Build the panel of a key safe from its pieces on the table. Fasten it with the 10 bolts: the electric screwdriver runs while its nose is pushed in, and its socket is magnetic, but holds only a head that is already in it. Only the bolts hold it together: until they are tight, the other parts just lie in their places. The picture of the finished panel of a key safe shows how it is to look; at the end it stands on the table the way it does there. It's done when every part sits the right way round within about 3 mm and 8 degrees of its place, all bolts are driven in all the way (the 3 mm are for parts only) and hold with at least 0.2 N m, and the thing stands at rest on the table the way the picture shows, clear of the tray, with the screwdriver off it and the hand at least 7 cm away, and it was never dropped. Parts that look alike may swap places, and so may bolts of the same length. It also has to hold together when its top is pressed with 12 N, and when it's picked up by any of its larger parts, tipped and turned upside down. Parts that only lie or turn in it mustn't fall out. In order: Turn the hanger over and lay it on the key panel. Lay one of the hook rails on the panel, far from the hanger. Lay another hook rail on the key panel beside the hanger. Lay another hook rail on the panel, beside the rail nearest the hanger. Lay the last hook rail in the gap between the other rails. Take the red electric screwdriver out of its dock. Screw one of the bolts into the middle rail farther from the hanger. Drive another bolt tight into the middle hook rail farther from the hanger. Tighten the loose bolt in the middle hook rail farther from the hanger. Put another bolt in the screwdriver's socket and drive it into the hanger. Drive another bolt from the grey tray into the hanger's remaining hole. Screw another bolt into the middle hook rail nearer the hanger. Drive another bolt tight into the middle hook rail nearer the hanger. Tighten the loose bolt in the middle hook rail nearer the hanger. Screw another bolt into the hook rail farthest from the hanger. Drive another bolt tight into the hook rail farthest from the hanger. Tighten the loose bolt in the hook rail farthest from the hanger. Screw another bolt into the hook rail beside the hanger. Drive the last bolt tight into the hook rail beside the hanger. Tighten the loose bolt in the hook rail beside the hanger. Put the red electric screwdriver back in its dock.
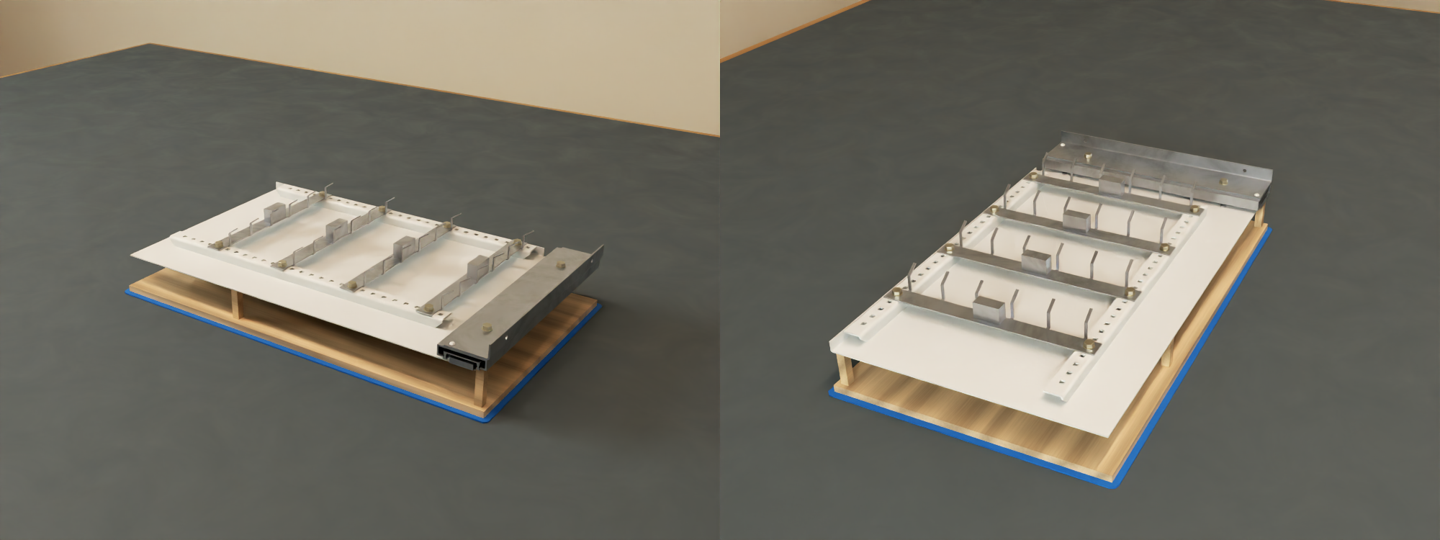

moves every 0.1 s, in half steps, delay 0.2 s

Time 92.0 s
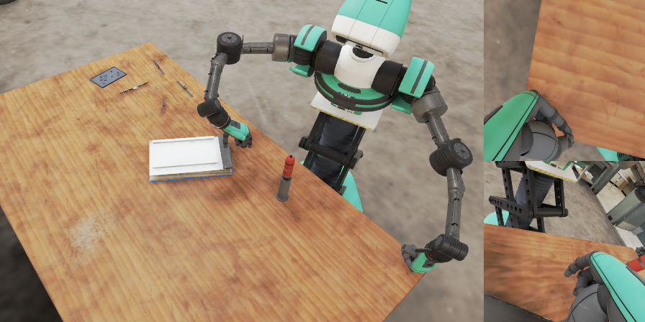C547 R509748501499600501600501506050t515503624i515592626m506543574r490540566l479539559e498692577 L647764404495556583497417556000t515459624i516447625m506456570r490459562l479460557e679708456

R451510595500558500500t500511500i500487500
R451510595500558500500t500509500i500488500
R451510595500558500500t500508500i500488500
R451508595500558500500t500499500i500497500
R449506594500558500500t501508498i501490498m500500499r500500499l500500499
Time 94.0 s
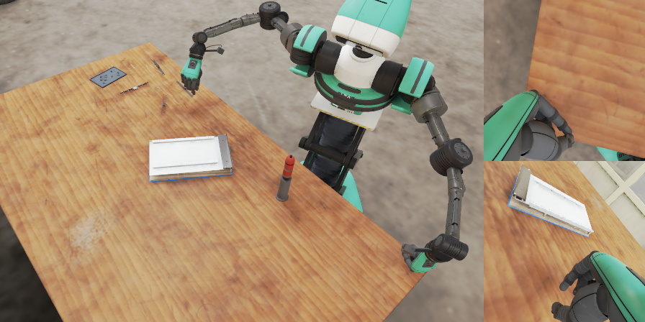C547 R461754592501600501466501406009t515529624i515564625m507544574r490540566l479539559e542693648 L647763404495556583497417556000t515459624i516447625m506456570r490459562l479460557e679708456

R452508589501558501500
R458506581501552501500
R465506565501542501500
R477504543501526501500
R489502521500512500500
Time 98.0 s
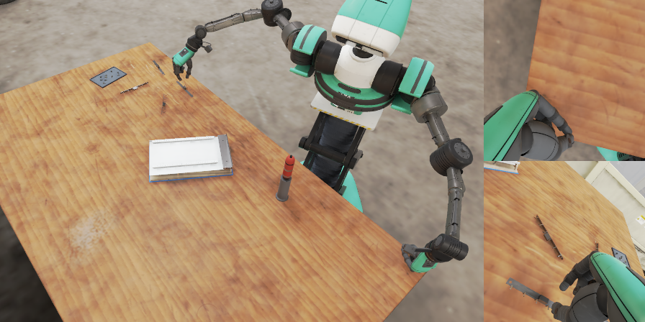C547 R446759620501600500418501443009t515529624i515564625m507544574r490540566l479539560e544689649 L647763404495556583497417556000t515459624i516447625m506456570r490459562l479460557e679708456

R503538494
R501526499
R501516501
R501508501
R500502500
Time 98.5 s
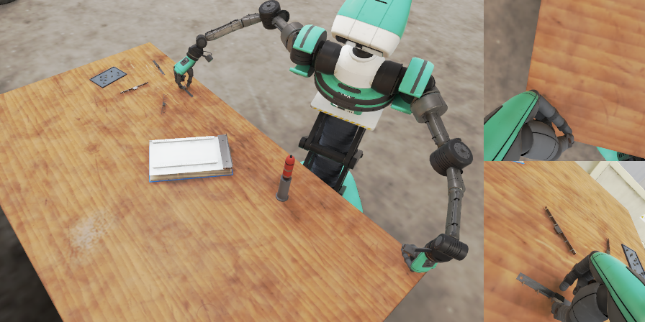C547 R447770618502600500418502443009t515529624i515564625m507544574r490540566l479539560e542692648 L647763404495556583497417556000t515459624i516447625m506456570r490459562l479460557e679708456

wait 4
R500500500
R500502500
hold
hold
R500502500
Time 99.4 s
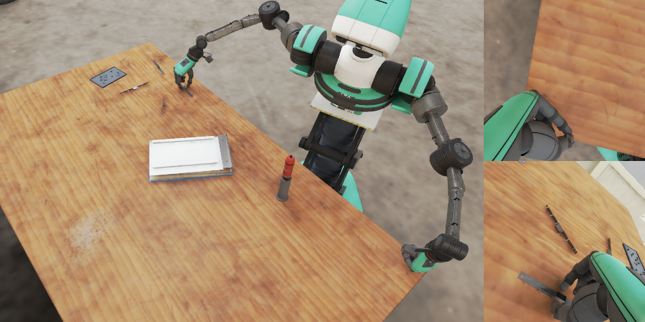C547 R447771618502600500418502443009t515529624i515564625m507544574r490540566l479539560e542693648 L647763404495556583497417556000t515459624i516447625m506456570r490459562l479460557e679708456

Rt500505500i500496500
hold
Ri500495500
Rt500504500i501495500
Rt500504500i501494500
R501502501t500504500i501494500
R501502501501500499500t500505500i501494500
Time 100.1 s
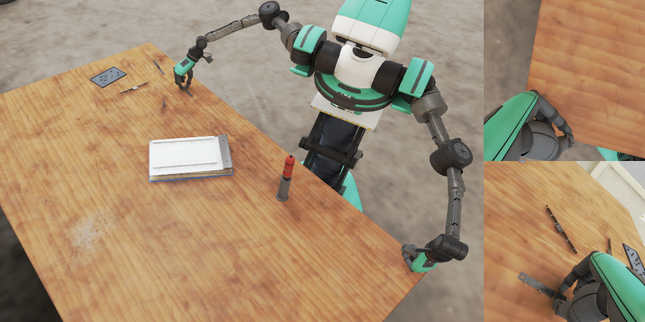C547 R447771618501600500418501443002t515534624i515560626m507544574r490540566l479539560e542693648 L647763404495556583497417556000t515459624i516447625m506456570r490459562l479460557e679708456

Rt500501499
Rt500505498i501493497m500500499r500500499l500500499
Rt500507497i501491496m500500497r500500497l500500497
R501502501
Rt501509498i502491497m500500497r500500497
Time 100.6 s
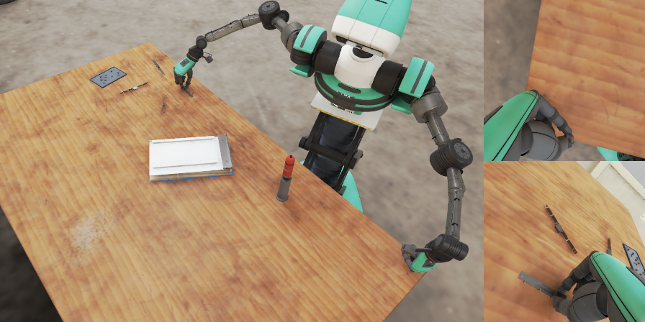C547 R447771618502600501418502443000t515537624i516556627m507544574r490540566l479539559e542693648 L647764404495556583497417556000t515459624i516447625m506456570r490459562l479460557e679708456

Rt501508498m500500497r500500497l500500498
Rm500500497l500500498
Ri501490497m500500497r500500497l500500498
Rm500500497r500500497l500501498
Rm500500497l500501498
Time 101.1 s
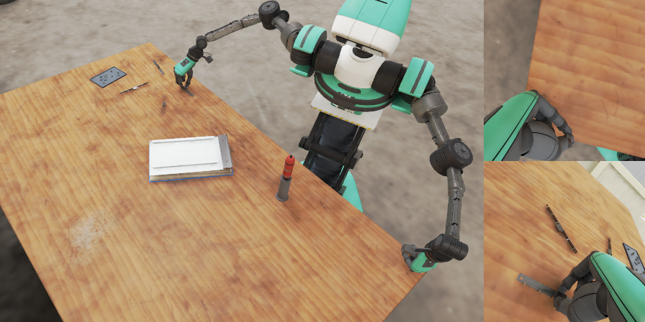C547 R447771618502600501418502443000t515538624i517556626m507544569r490540561l479539555e542693648 L647763404495556583497417556000t515459624i516447625m506456570r490459562l479460557e679708456

Ri501491497r499501498
Rm500501498l500501499
Rl500501499
Rr500501499
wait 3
Rt502508498
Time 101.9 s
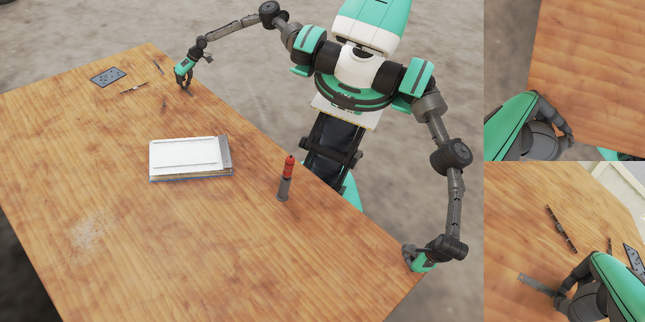C547 R447771618502600501418502443000t515538624i516556626m507545564r490542557l479541552e542693648 L647763404495556583497417556000t515459624i516447625m506456570r490459562l479460557e679708456

hold
hold
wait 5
Rt501508497
hold
hold
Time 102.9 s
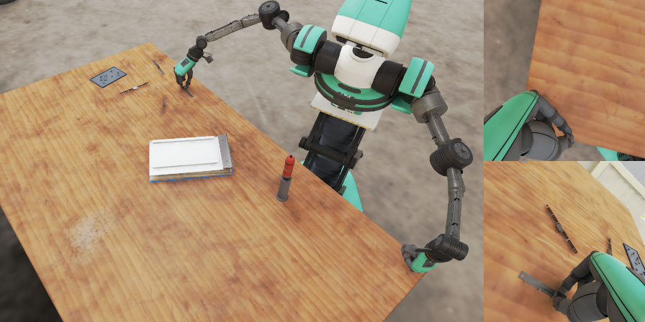C547 R447771618502600501418502443000t516537625i516556626m507545564r490542557l479541552e542693648 L647763404495556583497417556000t515459624i516447625m506456570r490459562l479460557e679708456

hold
hold
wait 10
R500498500
R500486500
R496470496
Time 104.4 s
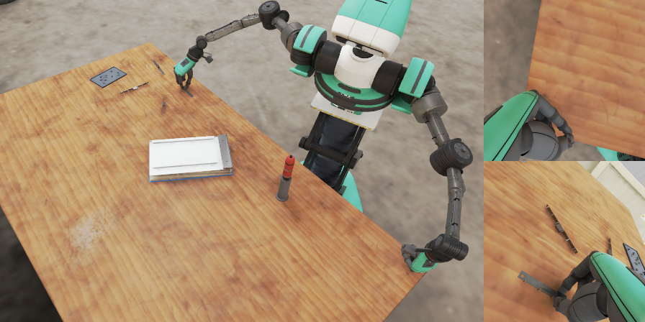C547 R447771618502600501418502443000t516537624i516556626m507545564r490542557l479541552e542693648 L647763404495556583497417556000t515459624i516447625m506456570r490459562l479460557e679708456

R488452478503500500500
R479450457507498499500t500508498
R468462434511494498500
R462478418513494496500
R461484411513494496500e435486460
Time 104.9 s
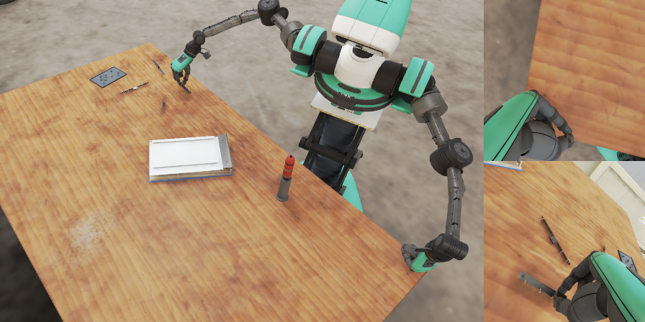C547 R444762612502600504418504443000t515537624i516556626m507545564r490542557l479541552e540688647 L647763404495556583497417556000t515459624i516447625m506456570r490459562l479460557e679708456

R465484410513496496500
R468478410511498498500
R473478407511500500500
R476476404510502502500
R479478404508504500500t501508497
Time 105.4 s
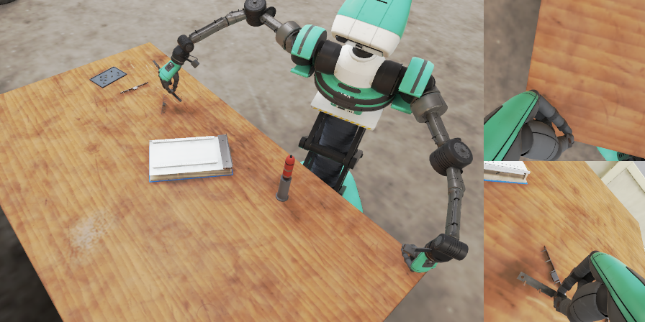C547 R435758590505599515421513441000t515537624i516556626m507545564r490542557l479541552e525684637 L647763404495556583497417556000t515459624i516447625m506456570r490459562l479460557e679708456

R482478405507504502500
R488480405506506503500
R492482404504508504500
R496486402504510504500
R503488401501510504500
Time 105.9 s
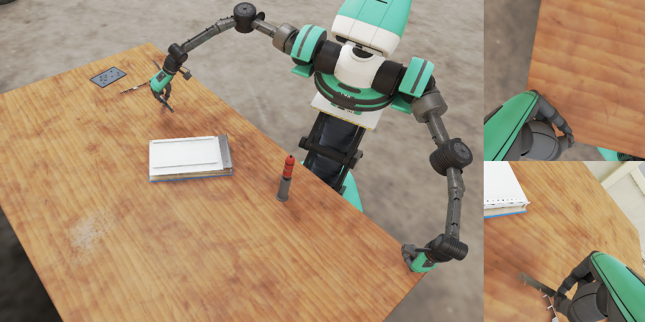C547 R431753566505598521418516445000t515538624i516556626m507545564r490542557l479541552e513686625 L647763404495556583497417556000t515459624i516447625m506456570r490459562l479460557e679708456

R506488401500512506500
R508488403497514506500
R510490403494516505500
R513494403493518504500
R516498403491522505500t502508498
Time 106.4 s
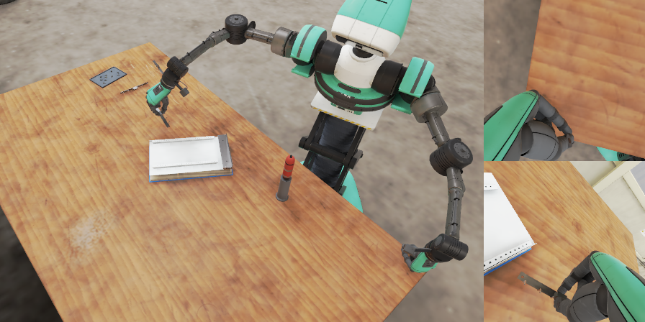C547 R431750544504598521413513453000t515538624i516556626m507545564r490542557l479541552e505692612 L647763404495556583497417556000t515459624i516447625m506456570r490459562l479460557e679708456

R519502406488524505500e482516437
R523502407486526505500
R526500410483530505500t501508498
R528504416484530504500
R524502431486526502500
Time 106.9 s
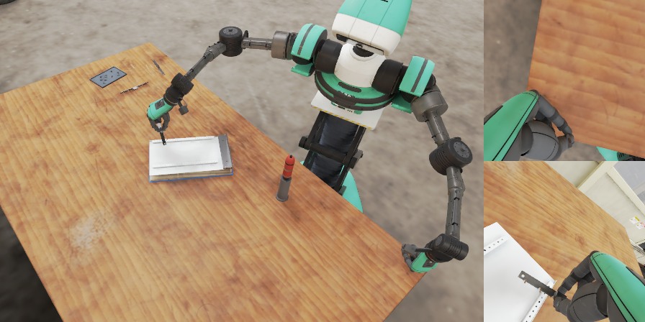C547 R436750517503599510404506472000t516537624i516556626m507545564r490542557l479541552e500697597 L647763404495556583497417556000t515459624i516447625m506456570r490459562l479460557e678707456

R517502451489520502500
R508502476
hold
hold
hold
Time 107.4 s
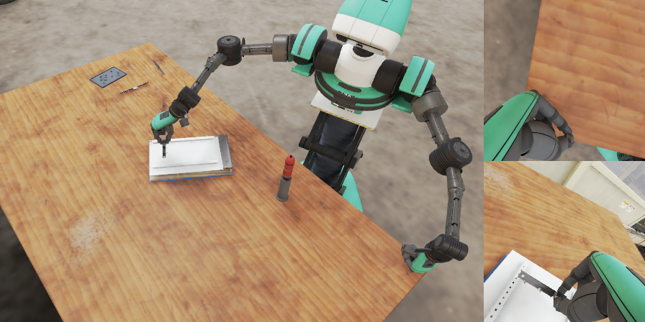C547 R440751504502600501401502489000t516537625i516556626m507545564r490542557l479541552e498701586 L647764404495556583497417556000t515459624i516447625m506456570r490459562l479460557e678708456

hold
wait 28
Rt500508497
hold
hold
Rt501508498
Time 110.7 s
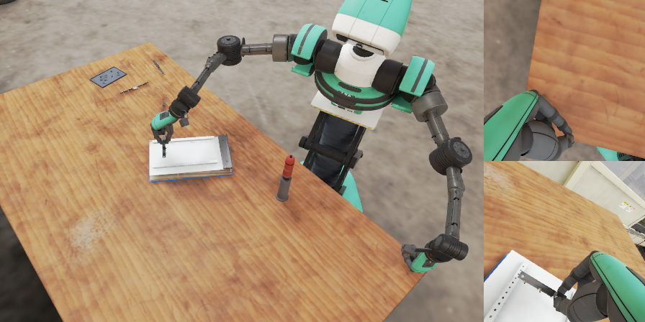C547 R440751504502600501401502489000t515538624i516556626m507545564r490542557l479541552e498701586 L647763404495556583497417556000t515459624i516447625m506456570r490459562l479460557e678708456

hold
hold
hold
hold
hold
hold
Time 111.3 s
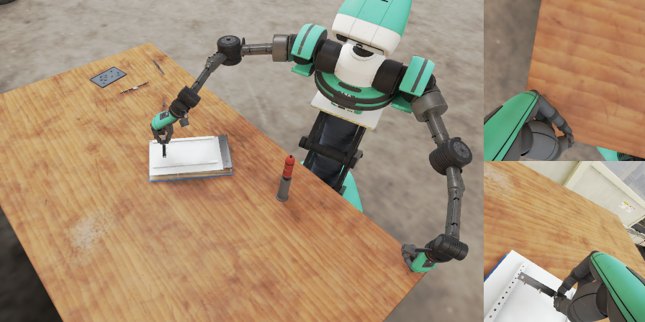C547 R440751504502600501401502489000t515538625i516556626m507545564r490542557l479541552e498701586 L647763404495556583497417556000t515459624i516447625m506456570r490459562l479460557e678708456

hold
hold
hold
hold
hold
hold
hold
hold
hold
hold
hold
hold
Rt502509497
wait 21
Rt501508497
hold
hold
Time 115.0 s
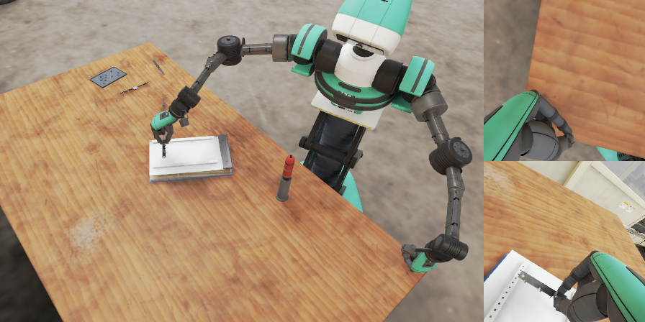C547 R440751504502600501401502489000t516538624i516556626m507545564r490542557l479541552e498701586 L647763404495556583497417556000t515459624i516447625m506456570r490459562l479460557e678708456

hold
hold
hold
Rt501508498
hold
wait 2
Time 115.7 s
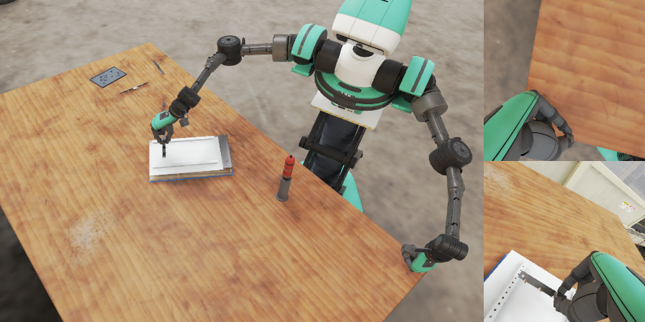C547 R440751504502600501401502489000t516538624i516556626m507545564r490542557l479541552e498701586 L647763404495556583497417556000t515459624i516447625m506456570r490459562l479460557e678708456

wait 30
Rt500509497
hold
hold
hold
Rt501508498
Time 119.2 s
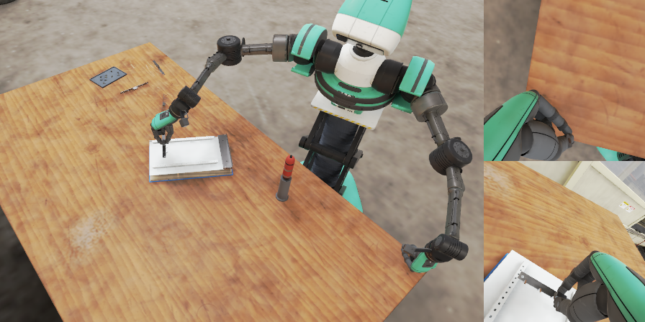C547 R440751504502600501401502489000t515538624i516556626m507545564r490542557l479541552e498701586 L647763404495556583497417556000t515459624i516447625m506456570r490459562l479460557e678708456

hold
hold
hold
hold
R501510499
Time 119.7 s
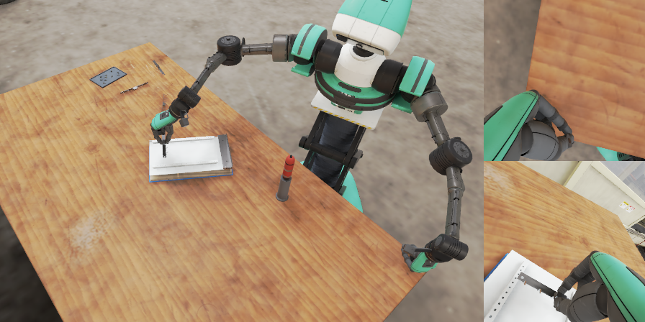C547 R440751504502600501401502489000t515538625i516556626m507545564r490542557l479541552e498701586 L647763404495556583497417556000t515459624i516447625m506456570r490459562l479460557e678708456

R500524497500498500500
R499538496
R497544497497498500500e499506499
R499538499497498500500
R500524500
R500510500t502509497
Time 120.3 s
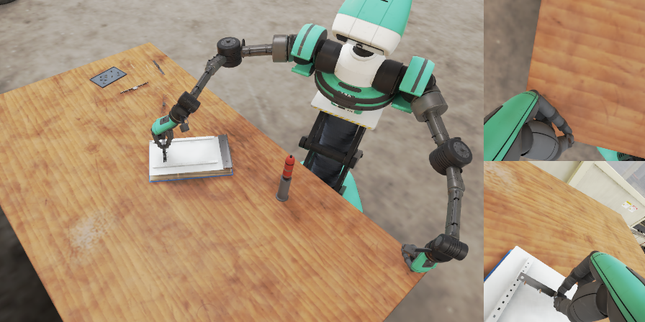C547 R440757503502600500401502488000t515538625i516556626m507545564r490542557l479541552e498702585 L647763404495556583497417556000t515459624i516447625m506456570r490459562l479460557e678708456

Ri501492497
hold
hold
hold
hold
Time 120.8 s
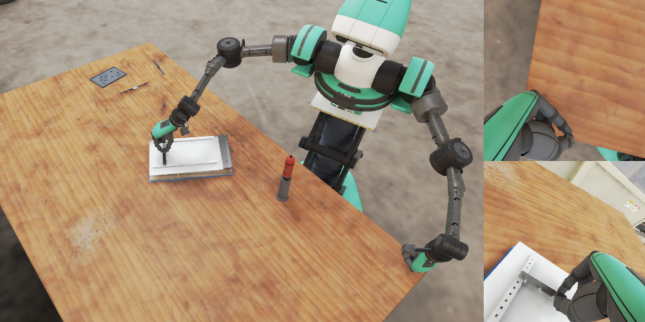C547 R439761503502600500401502487000t515538624i516556626m507545564r490542557l479541552e498703585 L647763404495556583497417556000t515459624i516447625m506456570r490459562l479460557e679708456

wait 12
R501498499
R504500499t501508498
R504502499
R503506500
Rt501508497
hold
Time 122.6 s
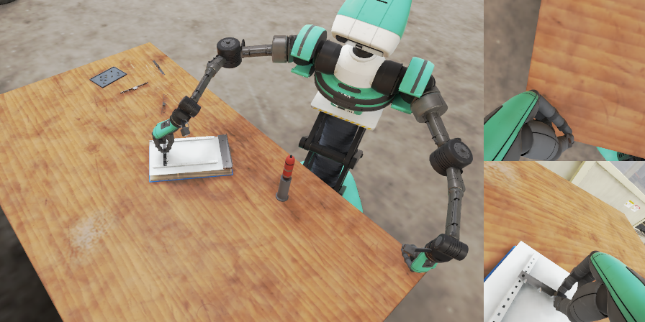C547 R440761503502600500401502487000t515538625i516556626m507545564r490542557l479541552e498703585 L647763404495556583497417556000t515459624i516447625m506456570r490459562l479460557e679708456

hold
hold
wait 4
Rt501505499i501495499
Rt500501500i500499500
Rt500499500i500501500
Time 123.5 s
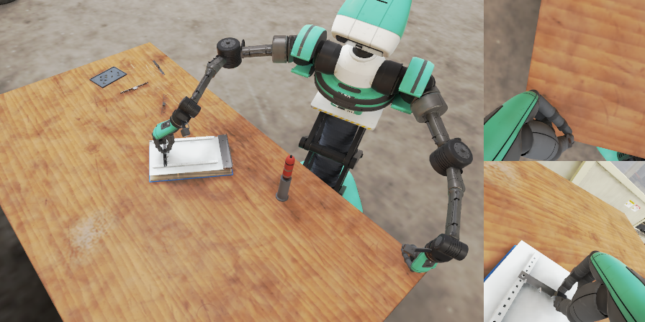C547 R440762503502600500401502487000t515538624i516556626m507545564r490542557l479541552e498703585 L647763404495556583497417556000t515459624i516447625m506456570r490459562l479460557e679708456

Rt500499500i500501500
Rt500498499i500502499
Rt500497500i499503500
Rt500493500i499507500m500500502r500500502l500499502
Rt500494500i499506500r500499504l500499504
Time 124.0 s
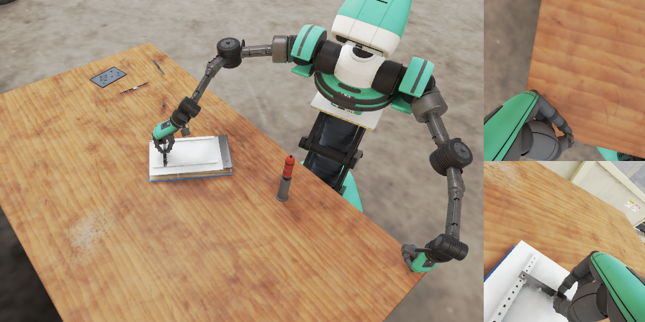C547 R440762503502600500401502487001t515536624i516558626m507545564r490542557l479541552e498703585 L647763404495556583497417556000t515459624i516447625m506456570r490459562l479460557e679708456

Rm500498505l500499503
Rm500499503
Rr500500502l500500502
Rm500500502r500500502
hold
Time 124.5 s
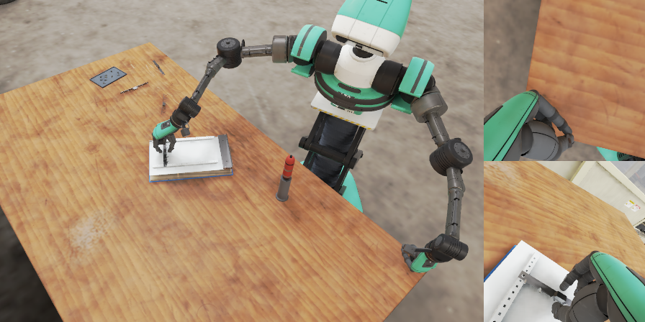C547 R440762503502600500401502487010t515529624i515565626m507544569r490541562l478540556e498703585 L647763404495556583497417556000t515459624i516447625m506456570r490459562l479460557e679708456

R500496500r500500502l500500502
R500488500m499500502r500500502
R501476501m499500502r500499503l501499502
R501468501
R500460500m500500502
R499462501m500500502
R499478501
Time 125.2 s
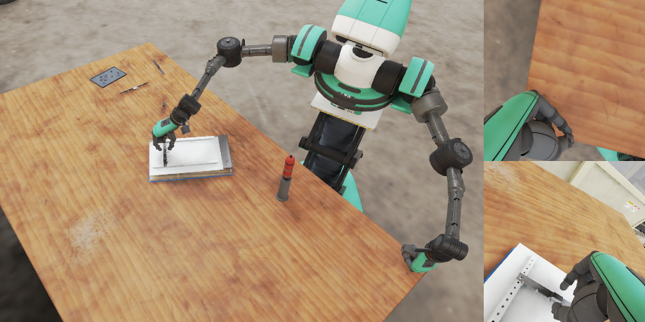C547 R440758503502600500401502487010t515529624i515565626m506543572r490540566l479539559e498702585 L647763404495556583497417556000t515459624i516447625m506456570r490459562l479460557e679708456

hold
hold
hold
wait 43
R500490500
R500480500
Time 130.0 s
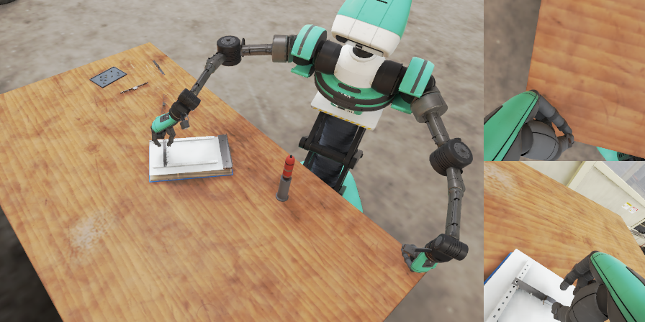C547 R440753503502600500401502487009t515529624i515565626m506543574r490540566l479539559e498701586 L647763404495556583497417556000t515459624i516447625m506456570r490459562l479460557e679708456

R500470511
R496466531
R491476561500502500500
R487494586500504500500
R485510601
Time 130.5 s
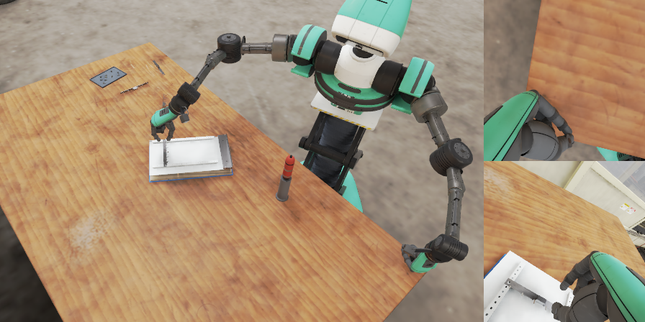C547 R439747507502600500401502487009t515529624i515565626m506543574r490540566l479539559e498700588 L647764404495556583497417556000t515459624i516447625m506456570r490459562l479460557e679708456

R486514606500504500500
R486516606
R486514606501504499500
R486514608501504499500
R485512610500504500500
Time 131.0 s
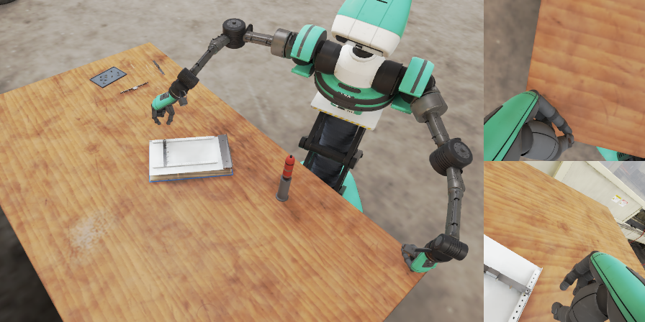C547 R436750532501600500400501490009t515529624i515565626m506543574r490540566l479539559e503694607 L647763404495556583497417556000t515459624i516447625m506456570r490459562l479460557e679708456

R484514608500504500500e535474558
R485514607500504500500
R486516606500504500500
R486514608500504500500
R485514607500504500500
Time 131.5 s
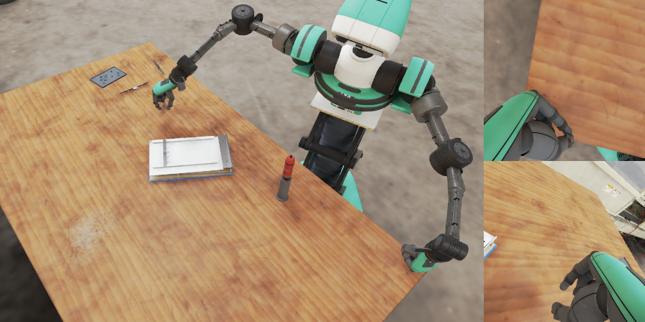C547 R432754559501600500400501494009t515529624i515565626m506543574r490540566l479539559e511687623 L647763404495556583497417556000t515459624i516447625m506456570r490459562l479460557e679708456

R485512607500504500500
R487512592500504500500e525492526
R489508570
R494506541500502500500
R496504520
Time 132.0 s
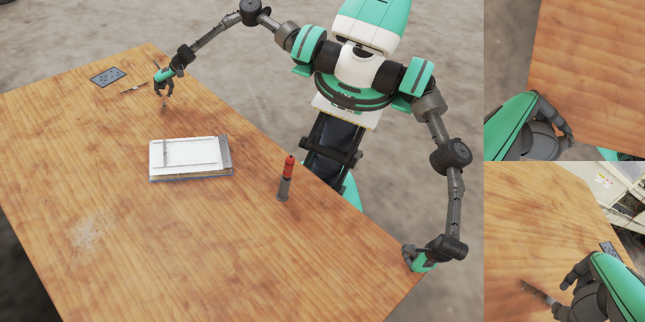C547 R429757584501600499400501497009t515529624i515565626m506543574r490540566l479539559e519681632 L647763404495556583497417556000t515459624i516447625m506456570r490459562l479460557e679708456

hold
hold
hold
hold
hold
hold
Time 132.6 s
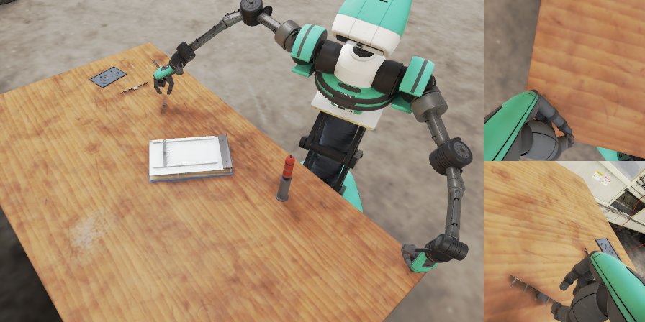C547 R428758588501600500400501498009t515529624i515565626m506543574r490540566l479539559e520681633 L647763404495556583497417556000t515459624i516447625m506456570r490459562l479460557e678708456

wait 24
R499502501t500496501i500504500
R490512507500498500500t500495501
R480526513500496500500t500495500
R470544517500494500500
R470552517500492500500
R478544512
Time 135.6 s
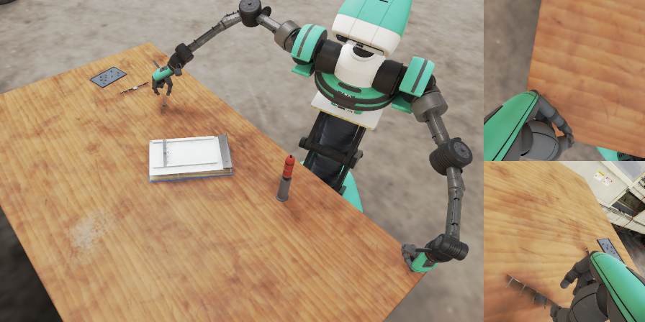C547 R425761590502600500400502496016t515525625i515568626m506543574r490540566l479539559e519682632 L647763404495556583497417556000t515459624i516447625m506456570r490459562l479460557e678708456

R487530507
R490514501
R489504500
R486500500
R484496501
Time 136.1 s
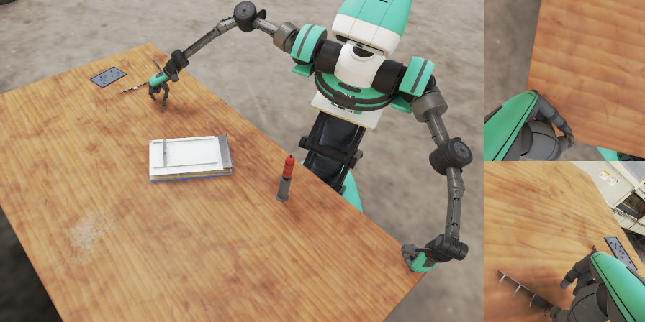C547 R421770592502600500400502493017t515524624i515569626m506543574r490540566l479539559e515685627 L647763404495556583497417556000t515459624i516447625m506456570r490459562l479460557e678708456

R489484500
R497472497
R510458488500504500500
R521456478500506500500
R524462473501506501500
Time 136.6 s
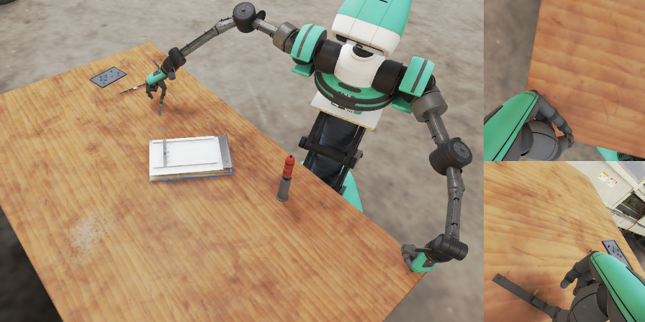C547 R418766591502600500400502493017t515524624i515569626m506543574r490540566l479539559e514686627 L647763404495556583497417556000t515459624i516447625m506456570r490459562l479460557e678708456

R521474475500506500500
R513486485
hold
R500500500
hold
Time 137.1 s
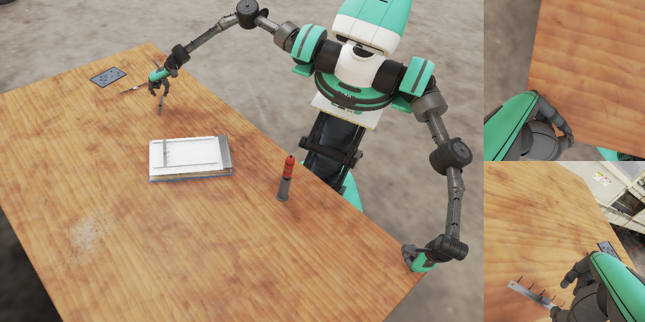C547 R423759586501600500400501498017t515524624i515569626m506543574r490540566l479539559e516683629 L647763404495556583497417556000t515459624i516447625m506456570r490459562l479460557e678708456

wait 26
R500500500
R500508500
R500518497
R499530499501500499500
R499538499
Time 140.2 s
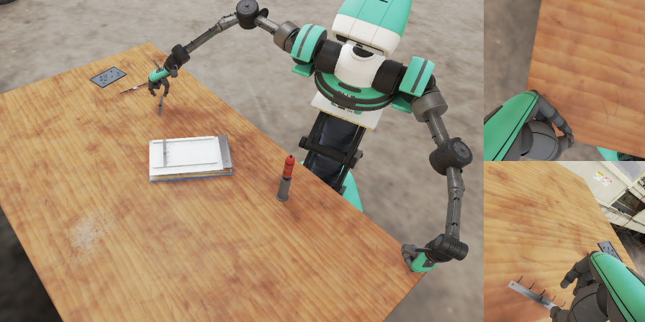C547 R423760586501600500400501498017t515524624i515569626m506543574r490540566l479539559e516683629 L647763404495556583497417556000t515459624i516447625m506456570r490459562l479460557e678708456

R499538501
R499532501
R499524501
R499516499
R500510500
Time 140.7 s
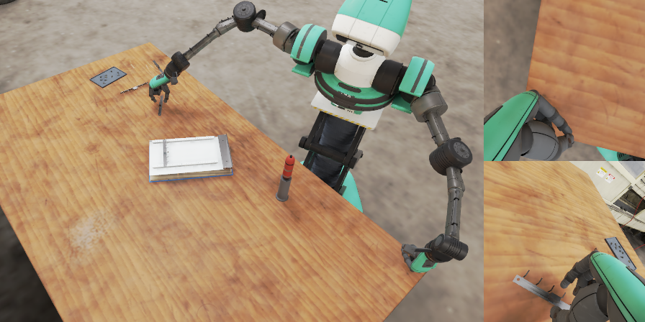C547 R422768586502600500400502498017t515524624i515569626m506543574r490540566l479539559e514685626 L647763404495556583497417556000t515459624i516447625m506456570r490459562l479460557e678708456

hold
hold
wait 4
R503500500
R503502500
hold
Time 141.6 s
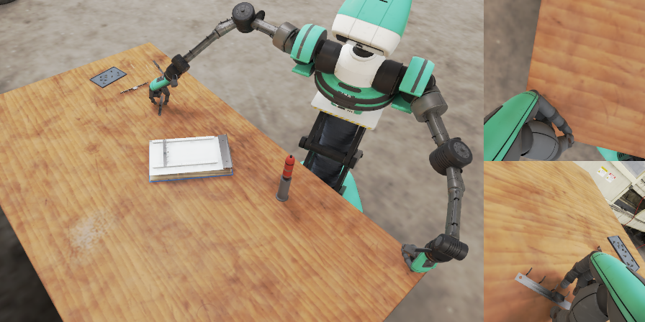C547 R422771586502600500400502498017t515524624i515569626m506543574r490540566l479539559e513686625 L647763404495556583497417556000t515459624i516447625m506456570r490459562l479460557e678708456

R500502500
R500502500t500503500i500495500
Rt500505500i500494500
Ri500494500
Rt500504500i501493499
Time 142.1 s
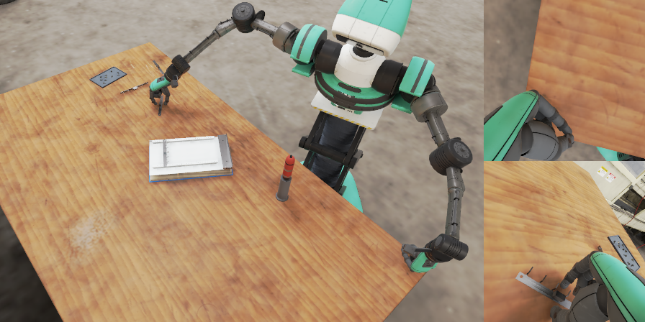C547 R423771586502600500400502498015t515525624i515568626m506543574r490540566l479539559e513686625 L647763404495556583497417556000t515459624i516447625m506456570r490459562l479460557e678708456

Rt500504500i501493499
Rt500504500i501493499
Rt500504500i500495500
Rt500504500i500496500
Rt500504500i500496500
